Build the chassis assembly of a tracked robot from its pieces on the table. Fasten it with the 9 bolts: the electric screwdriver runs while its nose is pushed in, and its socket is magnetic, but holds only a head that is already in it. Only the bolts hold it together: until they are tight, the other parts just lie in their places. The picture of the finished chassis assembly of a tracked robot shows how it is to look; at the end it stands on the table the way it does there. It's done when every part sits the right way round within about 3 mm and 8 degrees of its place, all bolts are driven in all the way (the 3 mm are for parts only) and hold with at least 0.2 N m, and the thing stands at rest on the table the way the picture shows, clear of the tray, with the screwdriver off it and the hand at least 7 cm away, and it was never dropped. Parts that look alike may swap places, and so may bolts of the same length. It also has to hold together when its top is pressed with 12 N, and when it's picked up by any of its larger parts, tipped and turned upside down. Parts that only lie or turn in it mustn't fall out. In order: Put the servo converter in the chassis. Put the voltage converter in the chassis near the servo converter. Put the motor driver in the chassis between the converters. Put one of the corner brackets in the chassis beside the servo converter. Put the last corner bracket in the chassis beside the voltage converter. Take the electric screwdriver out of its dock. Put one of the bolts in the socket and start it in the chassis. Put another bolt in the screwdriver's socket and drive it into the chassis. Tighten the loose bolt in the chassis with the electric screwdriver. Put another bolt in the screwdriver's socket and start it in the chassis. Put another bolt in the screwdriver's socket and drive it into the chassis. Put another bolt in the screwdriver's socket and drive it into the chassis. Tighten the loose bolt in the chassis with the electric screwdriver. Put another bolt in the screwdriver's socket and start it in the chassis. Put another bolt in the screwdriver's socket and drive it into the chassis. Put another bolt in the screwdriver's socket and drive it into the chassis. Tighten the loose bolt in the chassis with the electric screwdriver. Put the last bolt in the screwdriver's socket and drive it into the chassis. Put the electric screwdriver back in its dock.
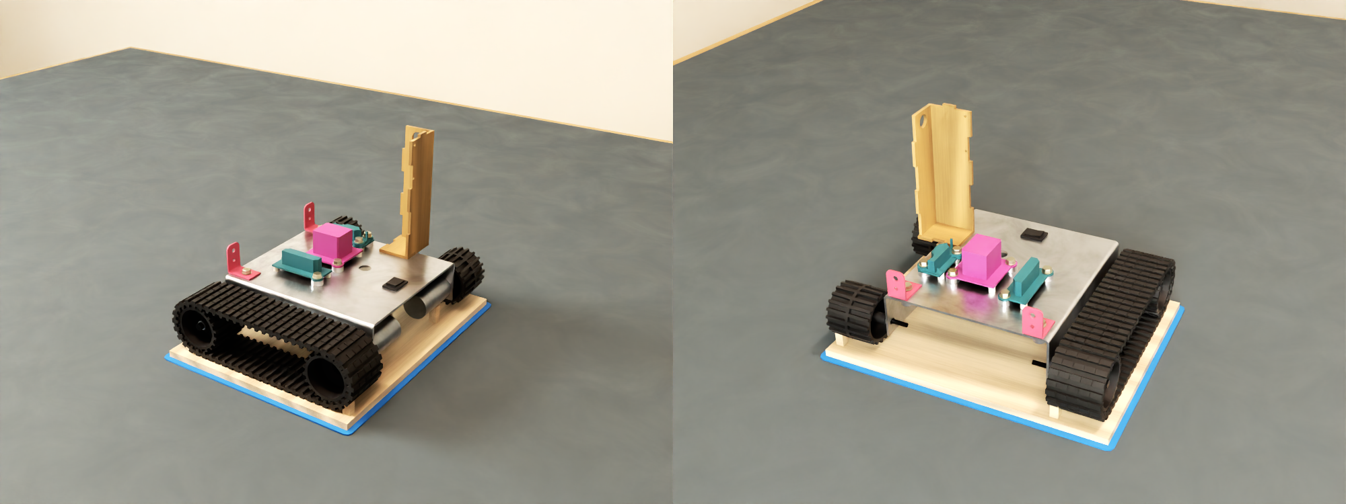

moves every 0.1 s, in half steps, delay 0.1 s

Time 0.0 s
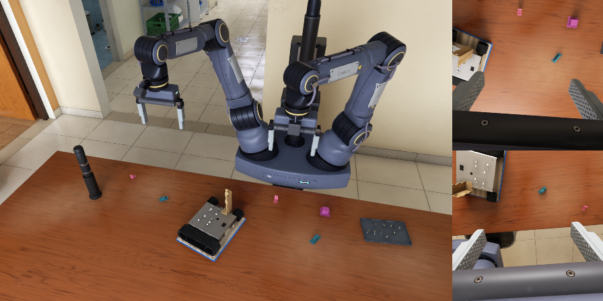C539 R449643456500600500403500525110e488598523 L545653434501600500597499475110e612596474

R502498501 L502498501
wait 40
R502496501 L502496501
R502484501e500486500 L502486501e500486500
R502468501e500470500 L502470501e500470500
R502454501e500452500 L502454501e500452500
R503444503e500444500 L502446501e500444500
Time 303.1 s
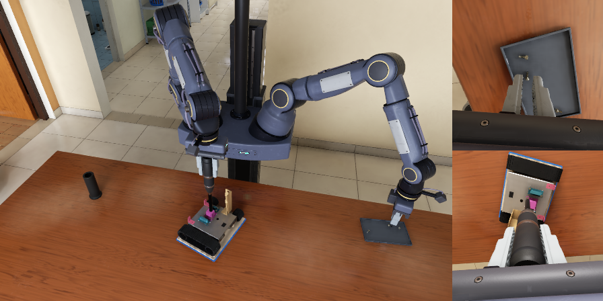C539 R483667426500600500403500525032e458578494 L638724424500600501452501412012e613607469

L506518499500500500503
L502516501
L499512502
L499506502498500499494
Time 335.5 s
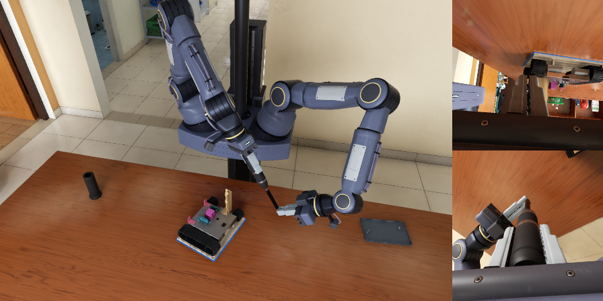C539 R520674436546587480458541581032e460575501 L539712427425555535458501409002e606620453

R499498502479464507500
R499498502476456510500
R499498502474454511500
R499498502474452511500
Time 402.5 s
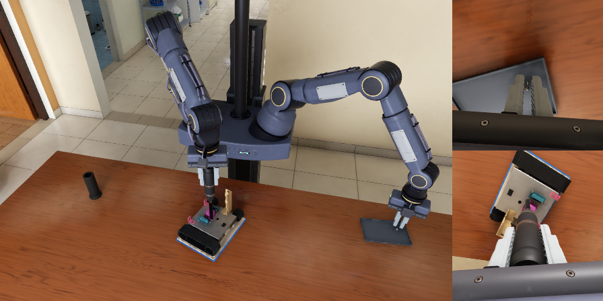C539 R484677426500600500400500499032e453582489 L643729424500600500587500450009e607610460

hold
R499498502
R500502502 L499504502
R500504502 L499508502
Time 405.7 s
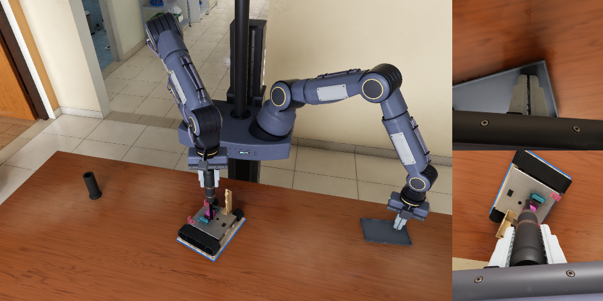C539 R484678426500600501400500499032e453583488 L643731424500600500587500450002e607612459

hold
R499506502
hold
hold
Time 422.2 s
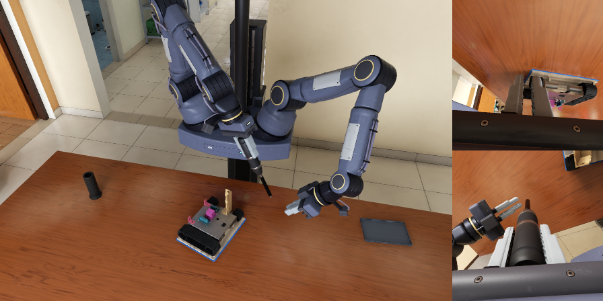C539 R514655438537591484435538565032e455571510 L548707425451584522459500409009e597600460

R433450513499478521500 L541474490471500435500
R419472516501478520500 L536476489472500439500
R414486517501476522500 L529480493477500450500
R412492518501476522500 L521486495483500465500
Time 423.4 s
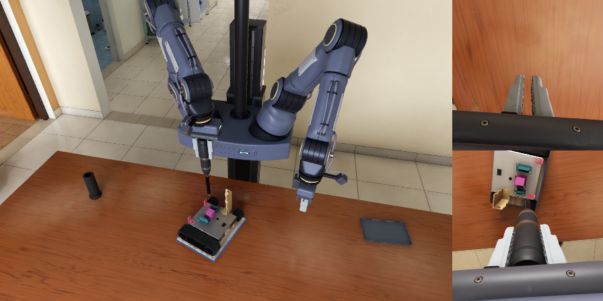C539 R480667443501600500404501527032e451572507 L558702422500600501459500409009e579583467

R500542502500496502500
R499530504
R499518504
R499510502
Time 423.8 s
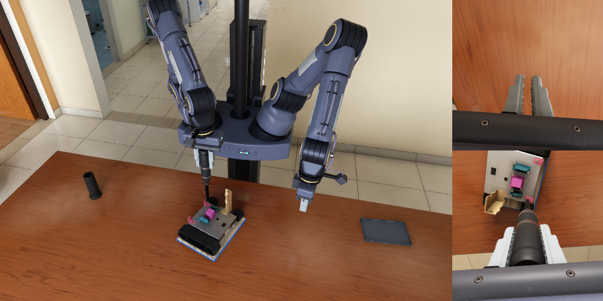C539 R480675443500600500403500525032e453574503 L558702422500600501459500409009e579583467

hold
hold
hold
hold
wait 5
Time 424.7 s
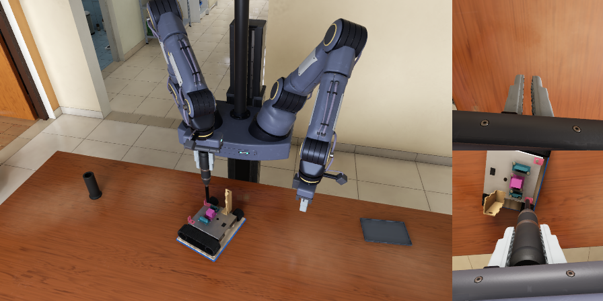C539 R480675443500600500403500525032e453574503 L558702422500600501459500409009e579583467

hold
hold
R500498502
R500500502
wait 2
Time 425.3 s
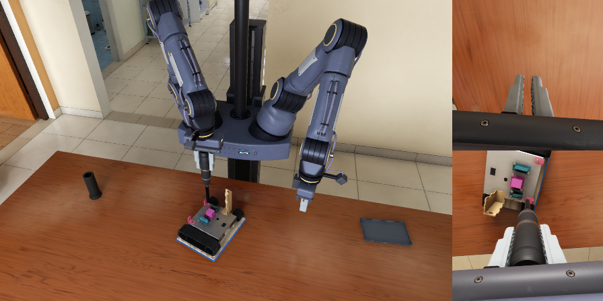C539 R480676443500600500403500525032e453574503 L558702422500600501459500409009e579583467

R499498502
R499500502
R499504502
hold
hold
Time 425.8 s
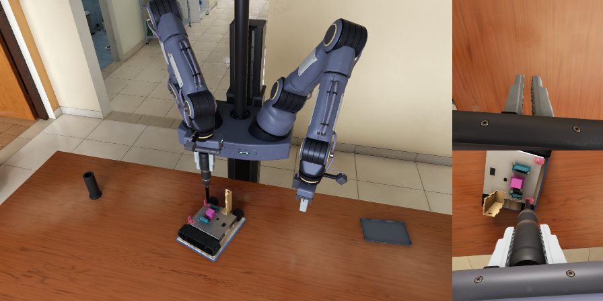C539 R480676443500600500403500525032e453574502 L558702422500600501459500409009e579583467

hold
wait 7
R499500504
hold
R499500502
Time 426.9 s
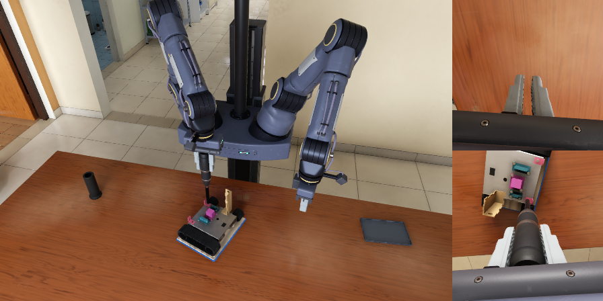C539 R480677443500600500403500525032e453574502 L558702422500600501459500409009e579583467

R499500502
hold
R499500502
R500498502
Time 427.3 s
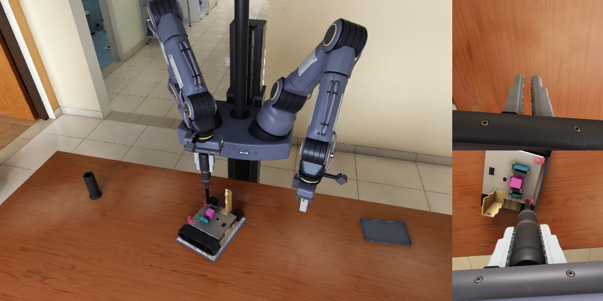C539 R480678443500600500403500525032e453574502 L558702422500600501459500409009e579583467

hold
hold
R500498502
hold
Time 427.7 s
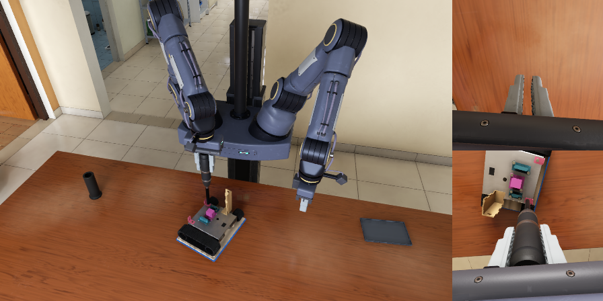C539 R480678443500600500403500525032e453574502 L558702422500600501459500409009e579583467

R499498502
R499500502
hold
hold
R499502502
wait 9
R499500502
R499496502
hold
R499494504
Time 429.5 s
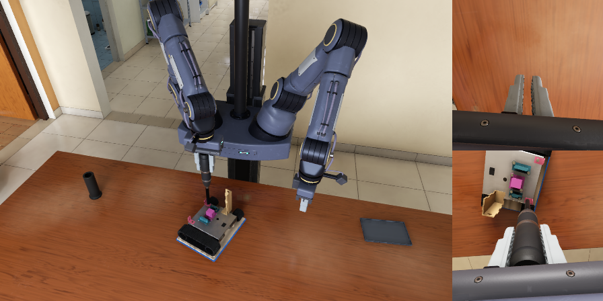C539 R480678443500600500403500525032e453574502 L558702422500600501459500409009e579583467

R499496504
hold
hold
hold
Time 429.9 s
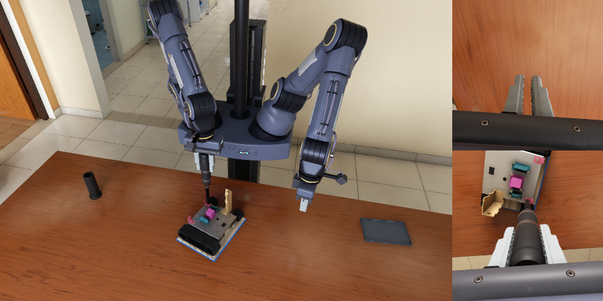C539 R480678443500600500403500525032e453574502 L558702422500600501459500409009e579583467

R500498502
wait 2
R498498500
hold
R499500502
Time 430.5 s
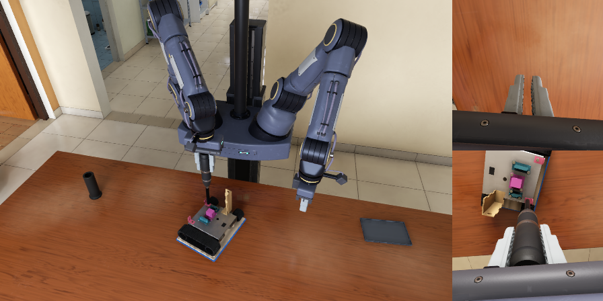C539 R480678443500600500403500525032e453574502 L558702422500600501459500409009e579583467

hold
hold
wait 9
R499498502
R499496502
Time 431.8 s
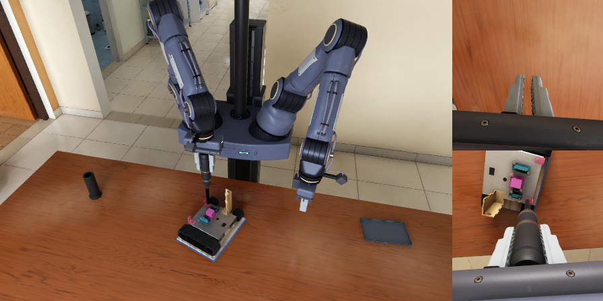C539 R480678443500600500403500525032e453574502 L558702422500600501459500409009e579583467

hold
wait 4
R500498502
hold
hold
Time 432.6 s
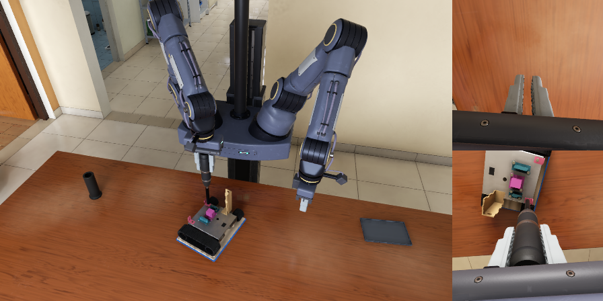C539 R480678443500600500403500525032e453574502 L558702422500600501459500409009e579583467

R498498500
hold
R499500502
hold
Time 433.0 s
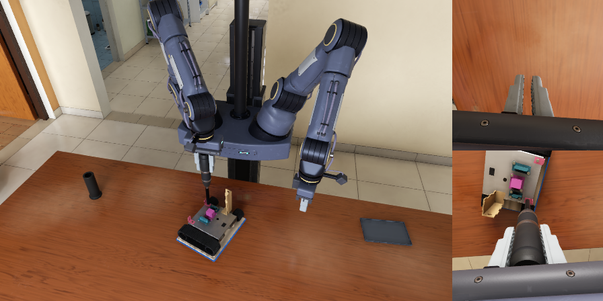C539 R480678443500600500403500525032e453574502 L558702422500600501459500409009e579583467

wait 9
R499502502
R499504502
R499508502
R499508502
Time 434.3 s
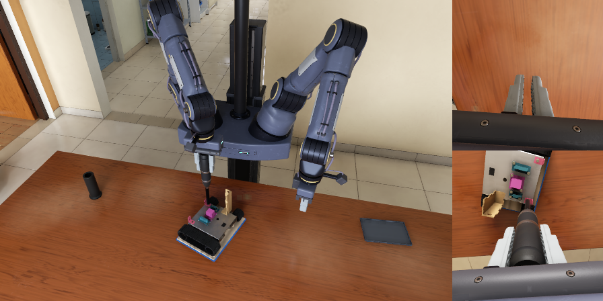C539 R480678443500600500403500525032e453575501 L558702422500600501459500409009e579583467

R499508502
hold
R499506502
hold
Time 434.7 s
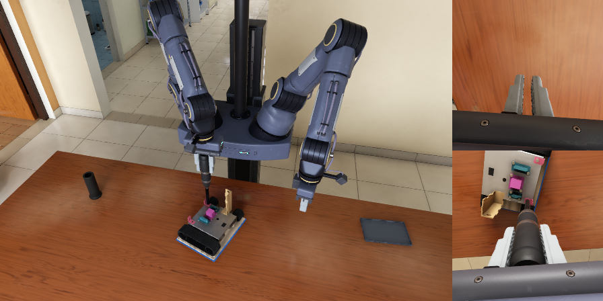C539 R480679443500600500403500525032e453575501 L558702422500600501459500409009e579583467

hold
hold
hold
hold
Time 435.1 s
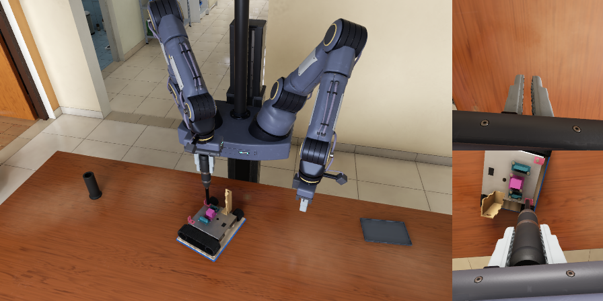C539 R480679443500600500403500525032e453575501 L558702422500600501459500409009e579583467

hold
hold
hold
hold
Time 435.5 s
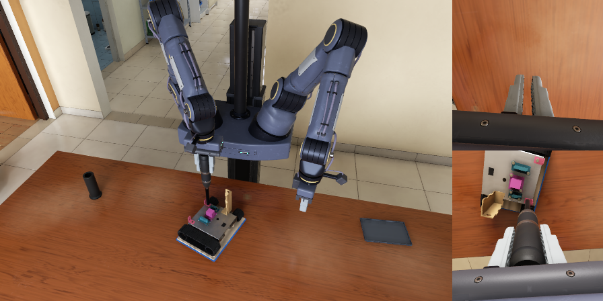C539 R480679443500600500403500525032e453575501 L558702422500600501459500409009e579583467

R500506502
hold
hold
hold
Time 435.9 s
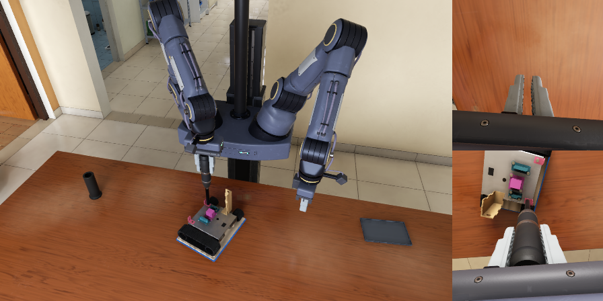C539 R480679443500600500403500525032e454575501 L558702422500600501459500409009e579583467

hold
R499506502
hold
hold
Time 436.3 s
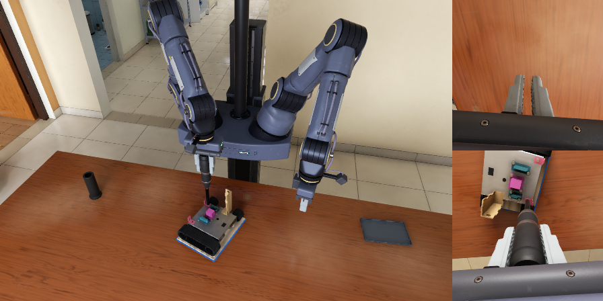C539 R480679443500600500403500525032e454575501 L558702422500600501459500409009e579583467

hold
hold
R499502502
R499498502
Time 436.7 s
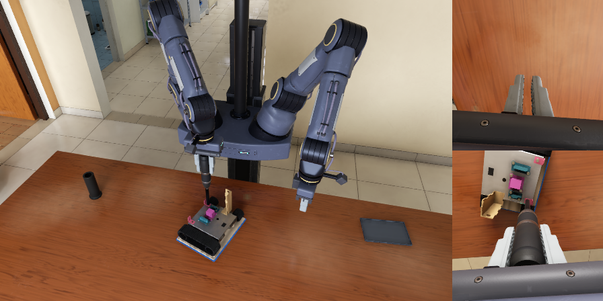C539 R480679443500600500403500525032e454575501 L558702422500600501459500409009e579583467

R499498504
hold
R500500502
hold
